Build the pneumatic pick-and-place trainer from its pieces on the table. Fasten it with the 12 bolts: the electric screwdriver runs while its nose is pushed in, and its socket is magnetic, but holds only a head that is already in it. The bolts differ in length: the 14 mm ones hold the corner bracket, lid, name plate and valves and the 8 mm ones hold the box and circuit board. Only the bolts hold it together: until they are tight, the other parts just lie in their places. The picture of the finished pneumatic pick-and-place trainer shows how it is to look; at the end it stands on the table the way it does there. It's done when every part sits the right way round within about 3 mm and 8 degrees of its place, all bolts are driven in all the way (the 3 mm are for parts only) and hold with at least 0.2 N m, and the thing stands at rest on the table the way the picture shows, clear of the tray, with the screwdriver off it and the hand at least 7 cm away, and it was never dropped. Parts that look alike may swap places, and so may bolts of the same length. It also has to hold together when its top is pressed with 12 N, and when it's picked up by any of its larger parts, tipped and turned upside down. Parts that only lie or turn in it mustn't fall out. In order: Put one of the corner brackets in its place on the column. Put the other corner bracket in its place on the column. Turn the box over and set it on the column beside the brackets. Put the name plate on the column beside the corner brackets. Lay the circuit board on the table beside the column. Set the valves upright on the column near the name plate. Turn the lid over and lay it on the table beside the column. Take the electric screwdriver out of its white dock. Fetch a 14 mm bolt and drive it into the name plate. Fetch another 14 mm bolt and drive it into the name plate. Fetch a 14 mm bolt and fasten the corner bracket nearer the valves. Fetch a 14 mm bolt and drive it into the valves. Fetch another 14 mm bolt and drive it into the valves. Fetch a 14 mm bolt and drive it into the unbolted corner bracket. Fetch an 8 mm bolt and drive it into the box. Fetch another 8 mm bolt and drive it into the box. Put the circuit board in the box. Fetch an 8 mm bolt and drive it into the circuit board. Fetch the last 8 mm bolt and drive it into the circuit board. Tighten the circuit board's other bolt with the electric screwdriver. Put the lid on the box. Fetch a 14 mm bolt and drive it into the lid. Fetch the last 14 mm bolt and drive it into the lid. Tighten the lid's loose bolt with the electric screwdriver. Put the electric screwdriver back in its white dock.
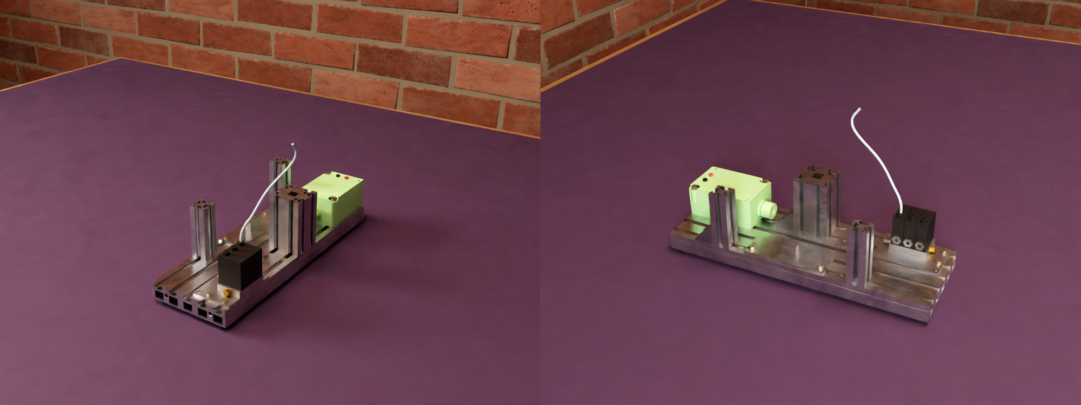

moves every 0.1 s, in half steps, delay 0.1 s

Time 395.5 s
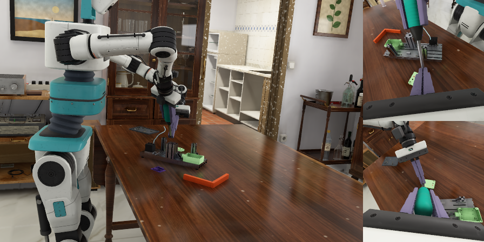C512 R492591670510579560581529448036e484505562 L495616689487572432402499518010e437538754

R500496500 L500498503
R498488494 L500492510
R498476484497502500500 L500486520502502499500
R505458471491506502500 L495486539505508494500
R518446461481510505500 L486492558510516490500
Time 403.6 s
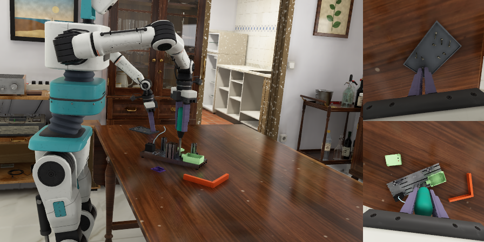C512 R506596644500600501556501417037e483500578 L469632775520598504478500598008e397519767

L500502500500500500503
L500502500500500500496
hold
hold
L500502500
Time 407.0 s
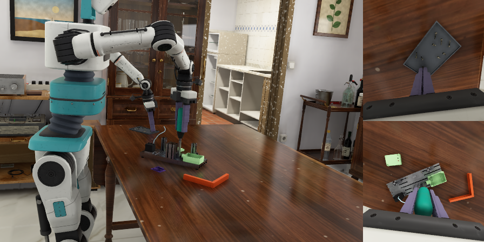C512 R506597644500600501556501417037e484500578 L469631776521598504478501598002e396519767

R499510498 L501506504500500500514
L501508504501500502506
R500508500 L500504503500500503500
R499506498 L498502501497500512500
L497504500497500522500
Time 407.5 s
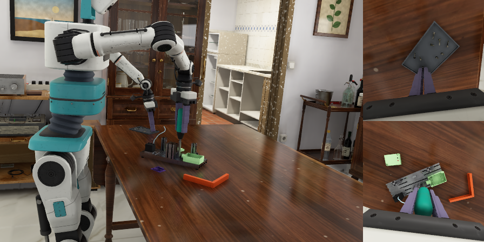C512 R506598644500600501556501417037e484501578 L468632777516599503478500598010e398520767

R500508497 L499506498495500526500
R502508499 L497506500495500524495
L497504500498500514500
R501508502
hold
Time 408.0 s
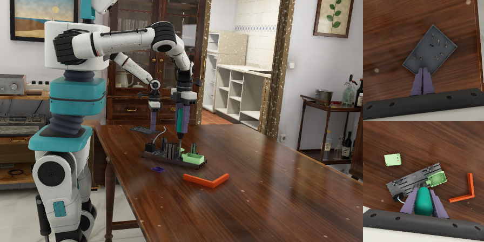C512 R506598644499600501556501417037e484501578 L468633776500600501478499598002e406524767

hold
hold
R498506501
hold
L500502500
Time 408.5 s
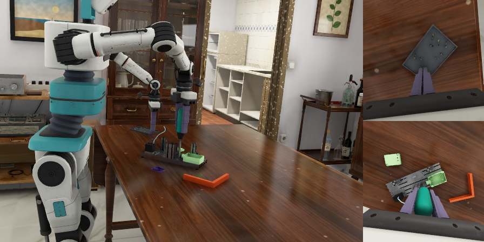C512 R506598644500600501556501417037e484501578 L468633776500600501478499598002e406524767

R497508500 L499494498
L501484494498498501500
R500506500 L507480480495492504500
L511484462492486509500e520498497
R500508500 L517488439488478514500
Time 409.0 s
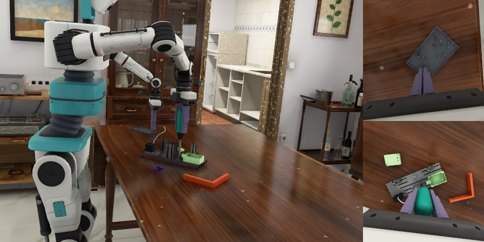C512 R506598644500600501556501417037e484501578 L468630773498600498474501597002e405524767

R500508500 L525486423484472515500
L525488411482468516500
L527488404481464517500
L528488401480464520500
L529486403480464520500
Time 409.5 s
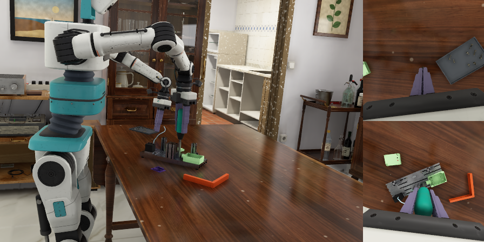C512 R506598644499600501556501417037e484501578 L475626750486597480446509584002e416527765

L531484401481464517500
L531486401481464517500
L529486400481464517500e538512484
L532486400481464517500
L533484402481464517500
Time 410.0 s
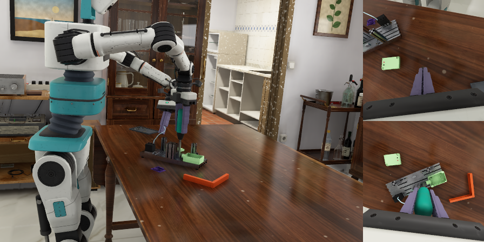C512 R506598644499600501556501417037e484501578 L484622720480587455417510556002e430532759

L532486403479464519500
L531484406481464517500
L533484412482466516500
L529486425485472514500
L522488443487478510500
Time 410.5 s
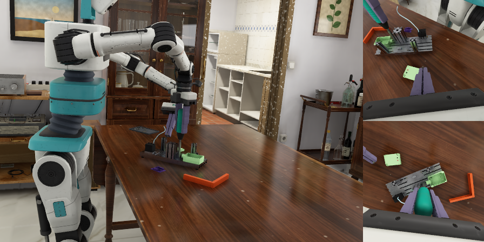C512 R506598644499600501556501417037e484501578 L491618697484576437404502528002e435536755

L515492461490484507500
L509496476494490505500
hold
hold
hold
